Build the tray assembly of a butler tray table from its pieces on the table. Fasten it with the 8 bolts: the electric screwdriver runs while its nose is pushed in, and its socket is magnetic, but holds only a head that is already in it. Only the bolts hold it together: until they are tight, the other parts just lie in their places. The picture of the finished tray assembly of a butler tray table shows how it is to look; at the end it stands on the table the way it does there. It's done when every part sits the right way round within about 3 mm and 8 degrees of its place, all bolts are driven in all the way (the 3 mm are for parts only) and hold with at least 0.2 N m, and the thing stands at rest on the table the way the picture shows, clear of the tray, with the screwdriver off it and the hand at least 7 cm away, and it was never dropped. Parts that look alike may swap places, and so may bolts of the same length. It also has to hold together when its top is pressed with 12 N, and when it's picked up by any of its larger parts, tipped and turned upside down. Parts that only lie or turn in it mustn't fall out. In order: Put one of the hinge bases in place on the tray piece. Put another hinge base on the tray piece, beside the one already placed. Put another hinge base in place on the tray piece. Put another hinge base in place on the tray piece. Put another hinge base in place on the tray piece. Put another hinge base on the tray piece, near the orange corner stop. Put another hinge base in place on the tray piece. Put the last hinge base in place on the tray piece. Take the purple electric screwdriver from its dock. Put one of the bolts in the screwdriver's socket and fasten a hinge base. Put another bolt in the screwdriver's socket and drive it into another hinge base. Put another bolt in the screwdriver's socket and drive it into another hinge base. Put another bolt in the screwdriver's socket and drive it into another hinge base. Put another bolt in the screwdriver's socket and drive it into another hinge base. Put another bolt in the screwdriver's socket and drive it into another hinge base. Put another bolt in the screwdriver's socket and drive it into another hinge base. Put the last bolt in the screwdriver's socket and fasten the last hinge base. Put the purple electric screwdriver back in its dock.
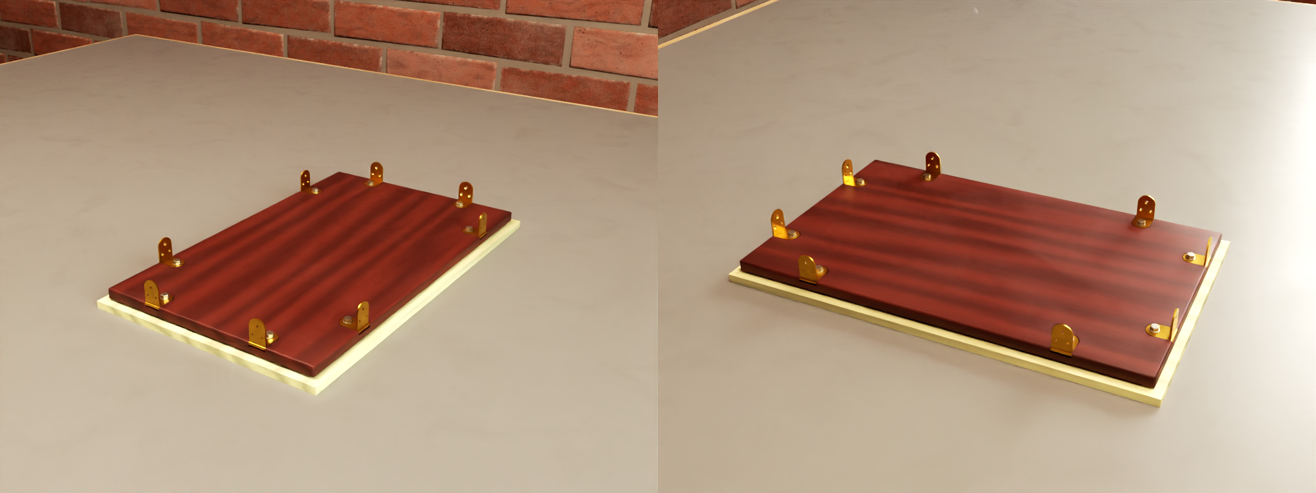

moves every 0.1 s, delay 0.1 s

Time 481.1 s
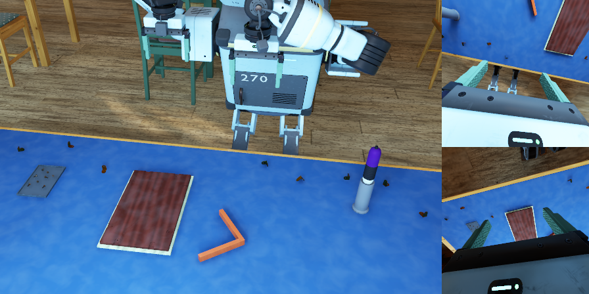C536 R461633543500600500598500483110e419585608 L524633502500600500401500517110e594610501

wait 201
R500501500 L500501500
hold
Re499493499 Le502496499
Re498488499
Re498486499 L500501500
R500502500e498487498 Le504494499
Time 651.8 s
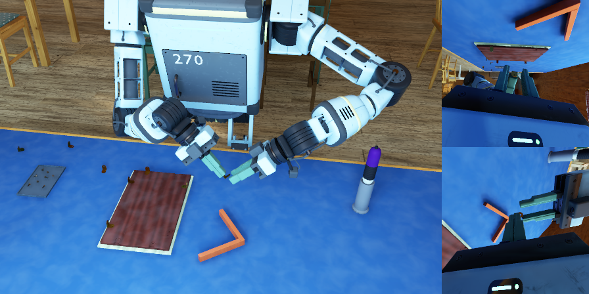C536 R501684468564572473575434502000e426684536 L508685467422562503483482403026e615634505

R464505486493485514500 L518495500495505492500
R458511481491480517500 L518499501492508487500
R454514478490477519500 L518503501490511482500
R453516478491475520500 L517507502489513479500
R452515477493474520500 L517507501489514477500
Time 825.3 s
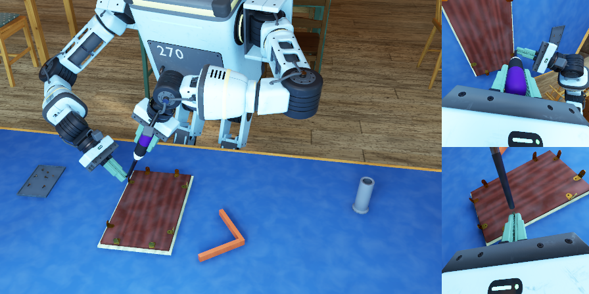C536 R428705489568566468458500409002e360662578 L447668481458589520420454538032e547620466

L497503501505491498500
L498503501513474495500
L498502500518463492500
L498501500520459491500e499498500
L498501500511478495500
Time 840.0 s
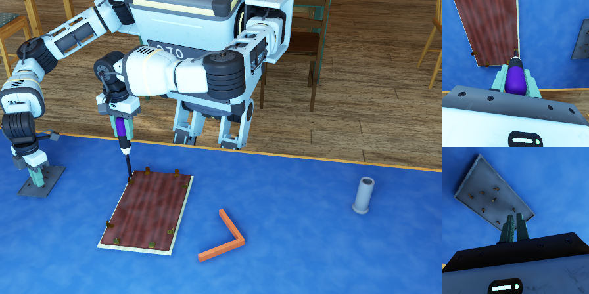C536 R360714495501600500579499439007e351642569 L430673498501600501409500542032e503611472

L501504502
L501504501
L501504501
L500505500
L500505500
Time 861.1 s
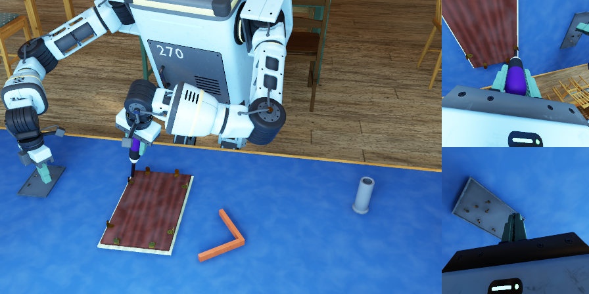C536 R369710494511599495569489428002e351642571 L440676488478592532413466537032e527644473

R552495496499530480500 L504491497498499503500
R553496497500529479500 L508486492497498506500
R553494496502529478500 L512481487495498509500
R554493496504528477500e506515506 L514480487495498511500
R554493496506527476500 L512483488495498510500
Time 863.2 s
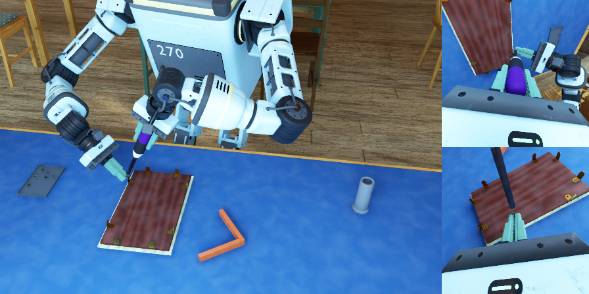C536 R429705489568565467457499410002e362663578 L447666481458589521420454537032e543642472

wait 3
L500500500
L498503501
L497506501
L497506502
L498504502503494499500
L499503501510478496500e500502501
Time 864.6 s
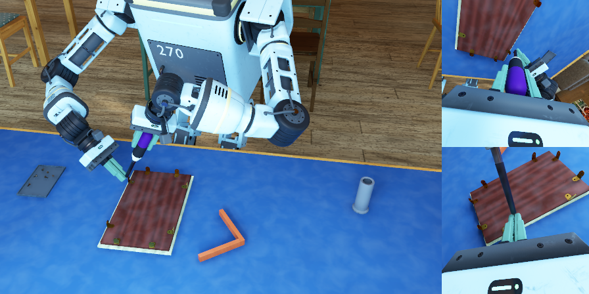C536 R429705489568566467457499410001e362663578 L445669481458588522410461482032e542646473

L500500502477546510500
L501501501477547511500
L502501500477547511500e504493497
L501500499479544510500
R500499500 L500499498482537508500
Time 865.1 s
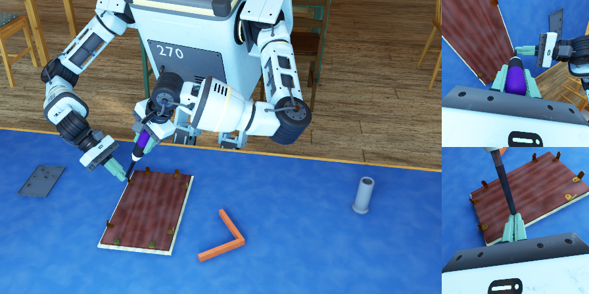C536 R429705489568566467457499410001e362663578 L446670482458589520441457568032e543643472

L499499499
L499499501506487497500
L500500501518462492500
L500500501522454490500
L500500500523453490500e500504502
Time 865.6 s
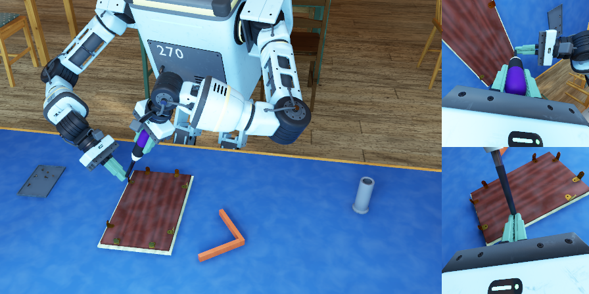C536 R429705489568566467457499410002e361663578 L446669482458589520433455558032e542643472

L500500500523453490500
L500500500520460491500
L500500500511478495500
hold
L500500500500499500500
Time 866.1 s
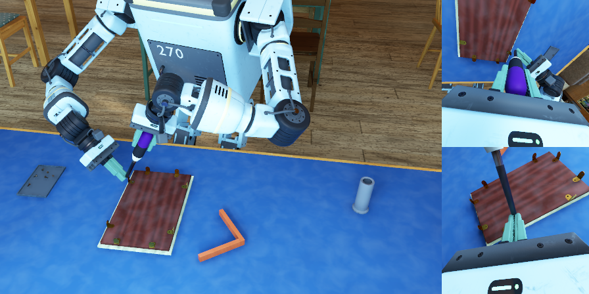C536 R429705489568566467457499410002e362663578 L446670482457588521410458492032e542645473

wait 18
R500499500500500499500
hold
hold
hold
hold
hold
R500500500500500500514
R500500500500500500507
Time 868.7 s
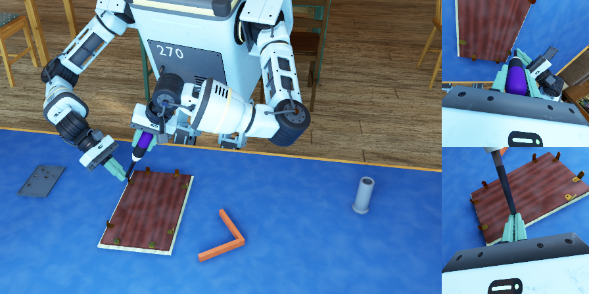C536 R429705489568565467457500410002e362663578 L446670482457588521410458492032e542645473

hold
hold
R499500501 L500498501
R496499502 L501496501500501500500
R491498504501500501500 L501495502499502499500
R482498508503501503500e489489506 L500494508496504496500
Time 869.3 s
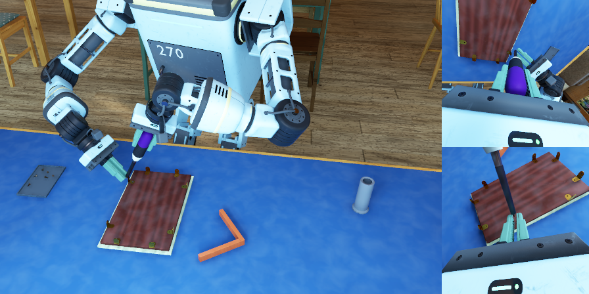C536 R428704489568565467457500410007e361663578 L446669482458588521409458493032e542645473

R472499511505502505500 L498495516493508493500
R463502513508504509500 L494498527490513490500
R457505515511506512500 L491501534488516487500
R454506516512507514500 L491503538488518484500
R453508516513507516500 L491504537489519484500e449477500
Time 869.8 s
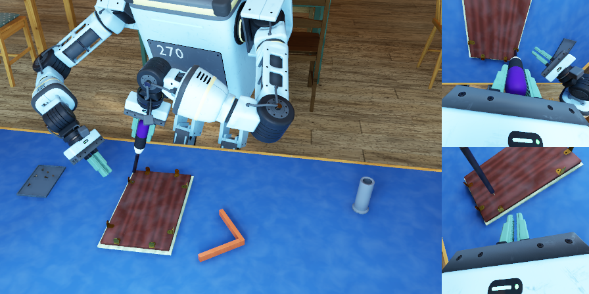C536 R412705495557577472452504413007e354656583 L444668493475596513405474515032e529640471

R452508516513507516500 L492505531491516487500e457472501
R451507516512508516500 L495505523493512490500e467475502
R451507517512509517500 L498504514497507494500e480483502
R451507518511509517500 L499503507499504497500
R452506515510508517500 Le496494500
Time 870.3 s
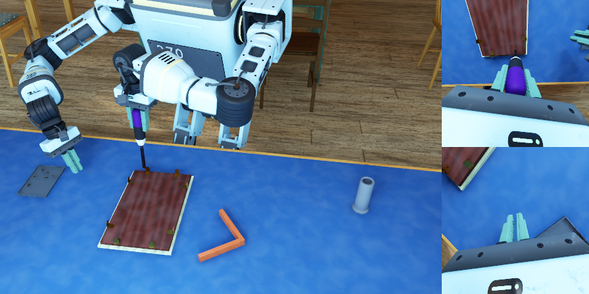C536 R386709504528595486437507422007e349648585 L440671507500600502409499541032e508629472

R455507513509508516500
R463507510507506513500
R474508508505504510500e499495498
R486507505503503506500
R494505502
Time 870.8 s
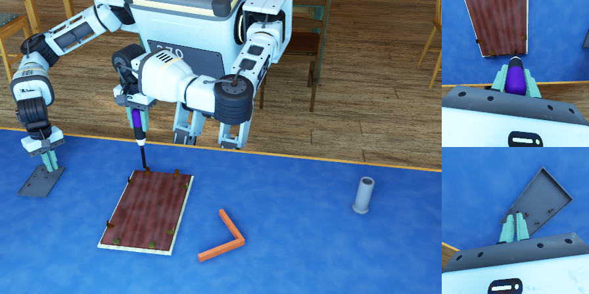C536 R364713511502600498427500432007e347644586 L440672508501600501410500543032e508627472

R499504501 L500500500
hold
hold
R500500500
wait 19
L500500500
L500501501
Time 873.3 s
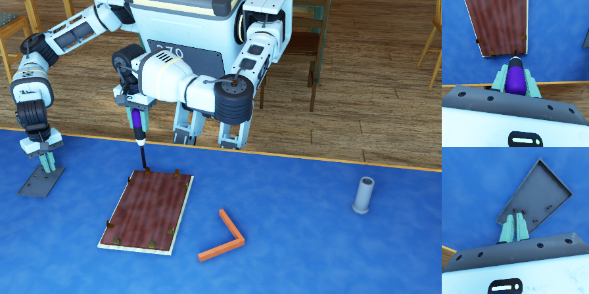C536 R363714512500600499426500433007e347644586 L440672508501600501410500543032e508627472

L501502502
L501502503
L501502503
L501503503
L501503502
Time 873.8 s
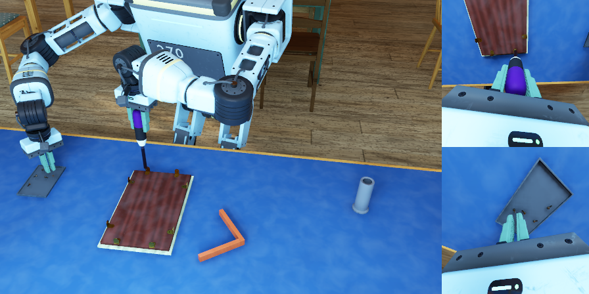C536 R363714512500600499426500433007e347644586 L441673509501600501410500543032e508628472

L501503502
L501503501
L500504501
L500504500
L499504500
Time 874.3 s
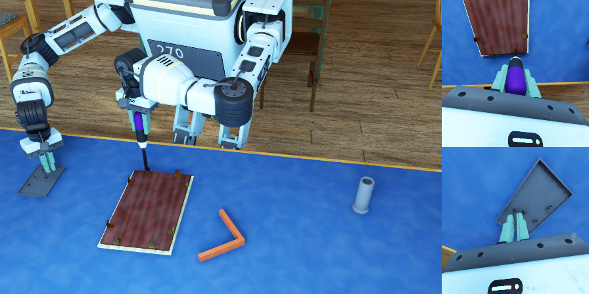C536 R363714512500600499426500433007e347644586 L441676510501600501410500543032e508630472

L500505499
L500505500
L500505500
L500499500
hold
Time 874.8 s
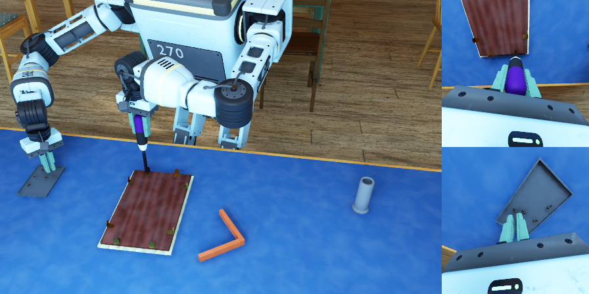C536 R363714512500600499426500433007e347644586 L441678510501600501410500543032e508631473

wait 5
L500500500
L500501500
L501501500
L502501499
hold
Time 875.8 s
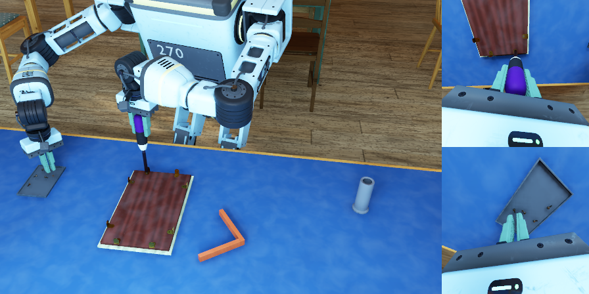C536 R363714512500600499426500433007e347644586 L441678510500600501410500543032e508631472

L500501499
L498499500
L497498500
L498499500
L501501499
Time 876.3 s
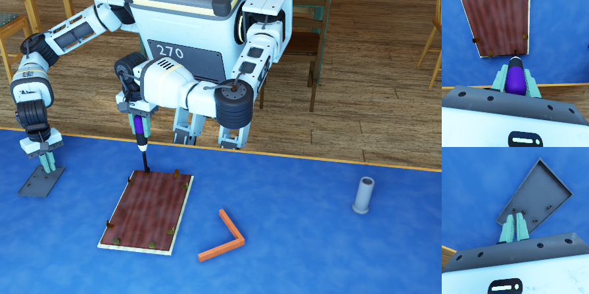C536 R363714512500600499426500433007e347644586 L441678509501600502410500543032e508631473

L502502498
L501502498
L500501499
L499502500
hold
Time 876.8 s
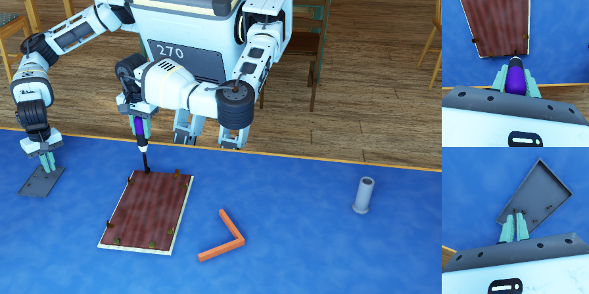C536 R363714512500600499426500433007e347644586 L441679509500600502410499543032e509631472

L500501500
hold
hold
hold
Le499528510
hold
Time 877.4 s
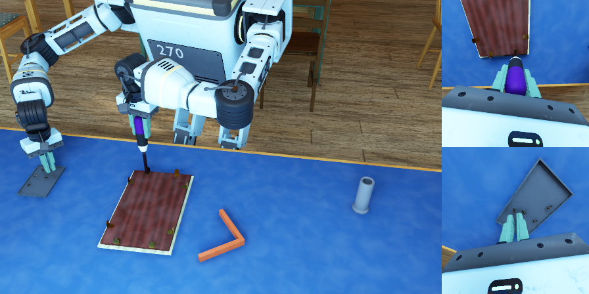C536 R363714512500600499426500433007e347644586 L441679509501600502410500543032e509631473

hold
hold
L500503500
L500505500
hold
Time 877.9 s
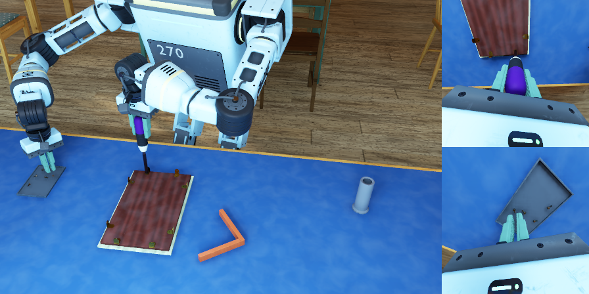C536 R363714512500600499426500433007e347644586 L441679509501600502410500543032e509639475

L500504499
L500505499
hold
hold
hold
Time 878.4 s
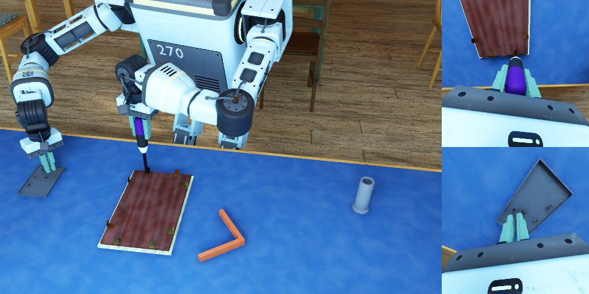C536 R363714512500600499426500433007e347644586 L441680509501600502410500543032e509639475

hold
hold
hold
Le499511505
hold
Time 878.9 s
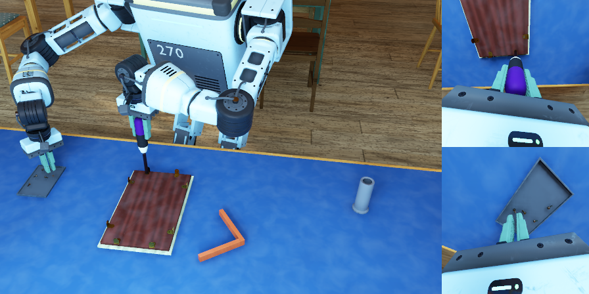C536 R363714512500600499426500433007e347644586 L441680509501600502410500543032e509639475

hold
hold
L500504499
hold
hold
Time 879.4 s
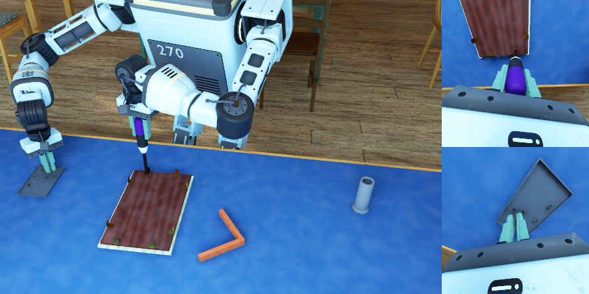C536 R363714512500600499426500433007e347644586 L441680509501600502410500543032e509642476

hold
hold
hold
L500504500
hold
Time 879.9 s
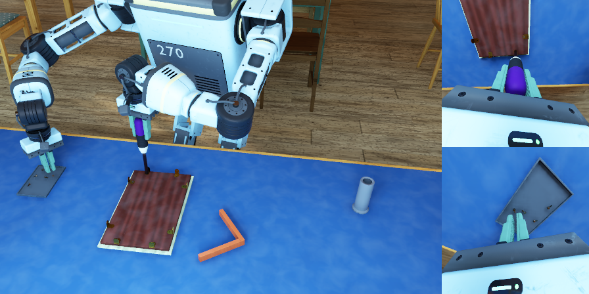C536 R363714512500600499426500433007e347644586 L441680509501600502410500543032e509642476

hold
hold
hold
hold
hold
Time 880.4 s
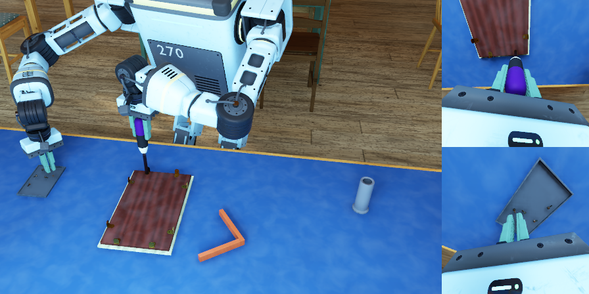C536 R363714512500600499426500433007e347644586 L441680509501600502410500543032e509642476

hold
hold
hold
L500504499
hold
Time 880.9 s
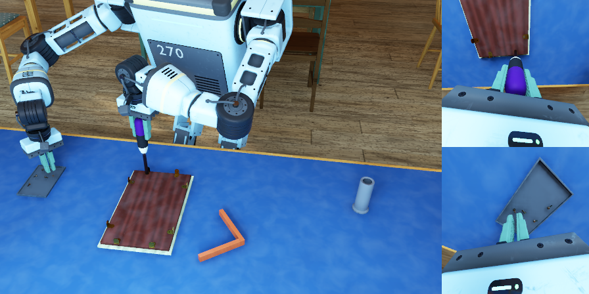C536 R363714512500600499426500433007e347644586 L441680509501600502409500542032e509642476

hold
hold
R500503500500499500500
R500506500500498500500
R500509500500497500500
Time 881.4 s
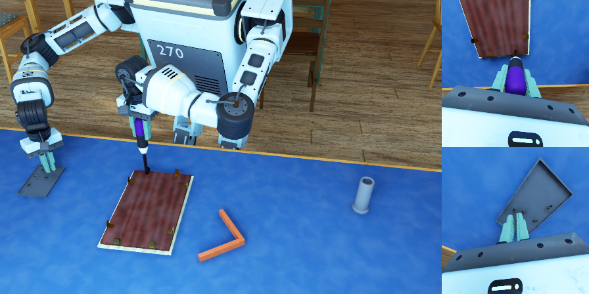C536 R363715512500600499427500432007e347644586 L441680509501600502410500543032e509642476

R500511500500497500500
R500509499
R499505499
R499502499
R500501500
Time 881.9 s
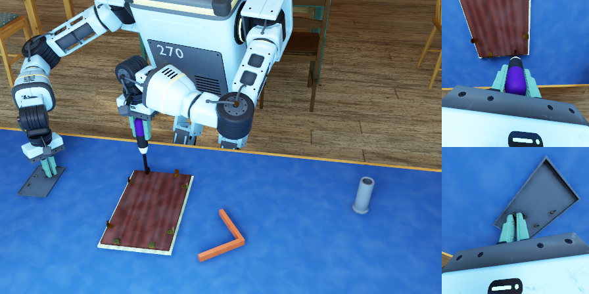C536 R363719512500600499429500430007e348646585 L441680509501600502410500543032e509642476

hold
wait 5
R499500500
R499501500
R500502500
R500502499
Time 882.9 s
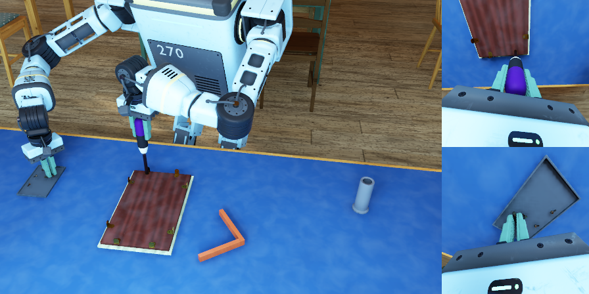C536 R363719512500600499429500430007e348646585 L441680509501600502410500543032e509642476

hold
hold
hold
R500502500500500500493
hold
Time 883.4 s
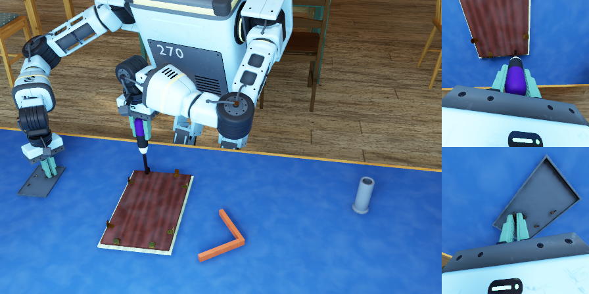C536 R363719512500600499429500430008e348646585 L441680509500600502410500543032e509642476

hold
hold
hold
hold
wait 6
R500501499 L501503498500500500500
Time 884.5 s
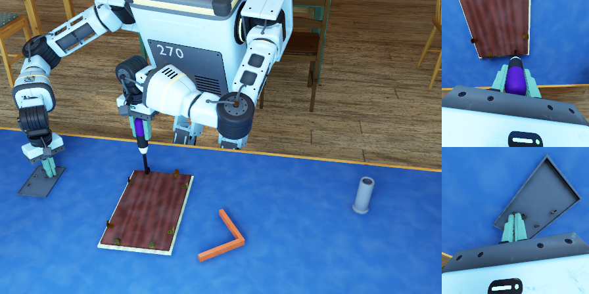C536 R363719512500600499429500430002e348646585 L441680509500600502410500543032e509642476

R500500499 L505501492505500504500e518498493
R500498499 L509500486510500508500
R500496499 L512501482514500510500
R500494499 L513503481514500511500
R499494500 L513505482513500511500
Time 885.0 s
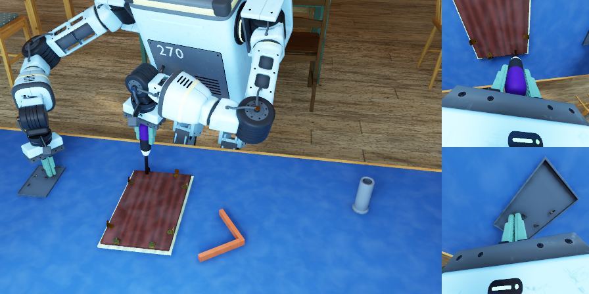C536 R363718511500600499429500430002e348646585 L445680503489598519411482541032e521644473

R499494500 L511506485511500509500
R499495500 L507502490507499506500
R500497500 L503497496
L500491499500500501500
L500488500
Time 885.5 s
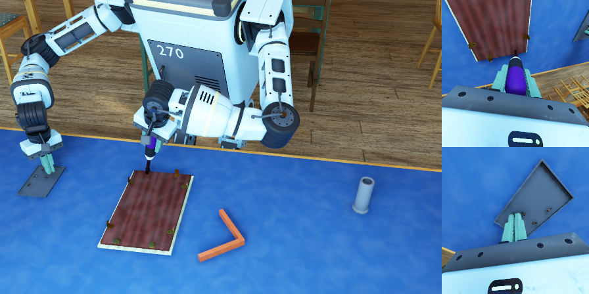C536 R363716511500600499429500430002e347645586 L449681498478592532413466537032e536648474

L500488500
L500489500
hold
hold
hold
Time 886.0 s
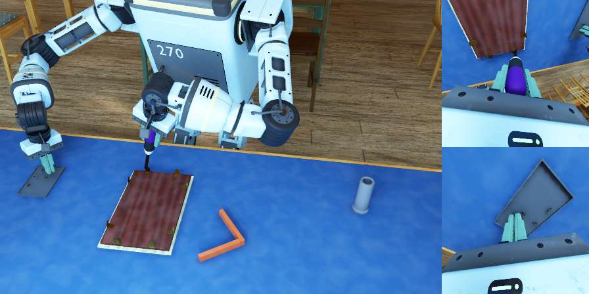C536 R363716511500600499429500430002e347645586 L449676498478592532414466537032e536646473

hold
L500499500
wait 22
R500499501
R501496501
R504493500499499499500
R510490497498498497500
R519489493497497493500
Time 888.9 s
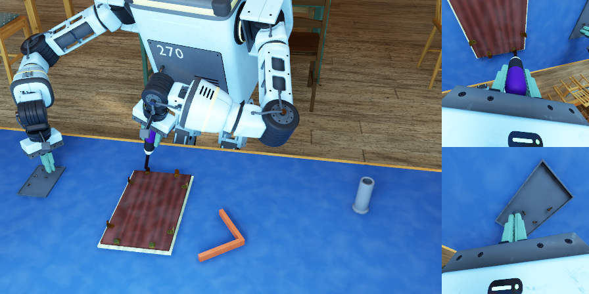C536 R363714512501600499429500429002e347644586 L449676498478592532414466537032e536646473

R531490489495495489500
R541493486493494486500e503504496 L500498499
R547495484491493485500 L500495496499500502500
R551496483490492484500 L499489489498499504500
R552496483490493483500 L499483477496498507500e512490496
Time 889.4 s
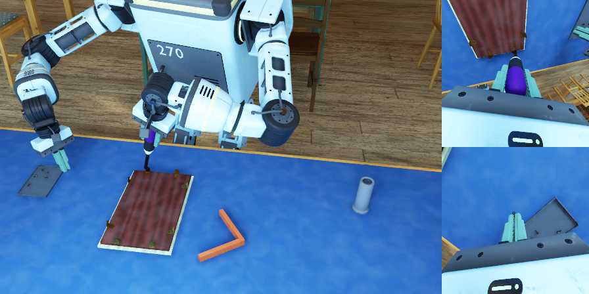C536 R381710505521597489437505423002e348646585 L449675497477592532414465537032e536645473

R551495482489493483500 L498480469495498510500
R550494482488493484500 L497481468495498511500
R550494482488493484500 L497485473495498509500
R549493483488494484500e513516492 L497490483496498506500
R546494485488495486500 L497496493
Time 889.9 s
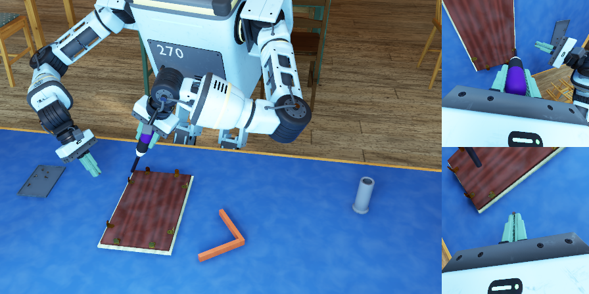C536 R409707496551582476450506413002e354655581 L448666483461589523419455537032e543641472

R540496488490496488500 L498499498
R531498491492497491500
R520500494495498494500
R511500497 L500499500500500501500
R504500499
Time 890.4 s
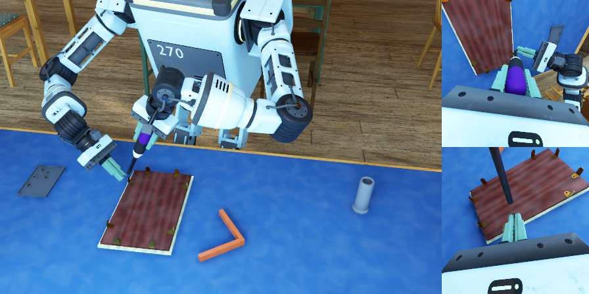C536 R428705489568566468457500410002e361662578 L447666481459589521420454537032e543641471

R501501500500500500500
hold
hold
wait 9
L500500501
L499504501
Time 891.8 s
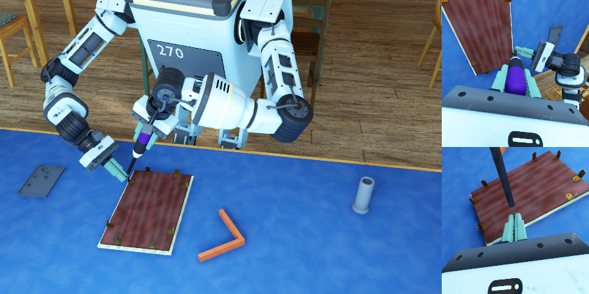C536 R429705489568565468457500410002e362663578 L447666481458588521420453538032e543641472

L497507502
L497507501
R500499500 L497505501501497499500
L498504501508483496500
L498502501516468493500
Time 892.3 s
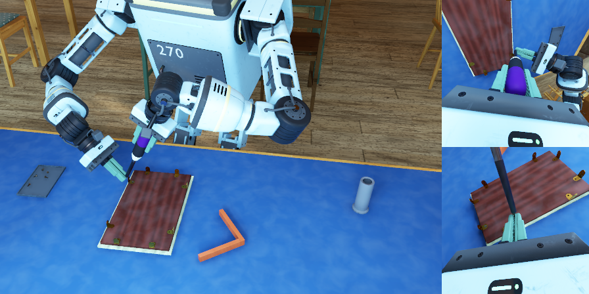C536 R429705489568565468457500410002e362663578 L445669481459589521418454533032e542643472

L499501500519460492500e500504501
L499501500517464492500
L499500501502495499500
L499500501486529507500
L500501502478545511500
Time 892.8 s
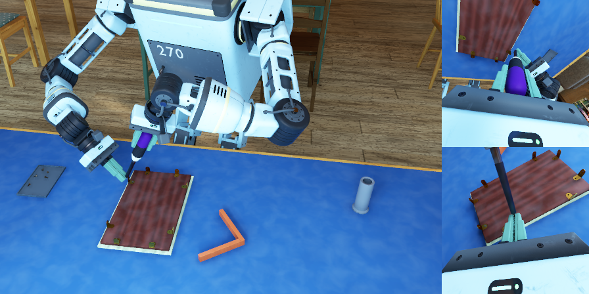C536 R428705489568566468457500410002e361663578 L445669482458588521409459493032e542644473

L501501502477547511500
L502501500477548511500
L501501498479546510500e502492498
L500500498482539508500
L499499499487526506500
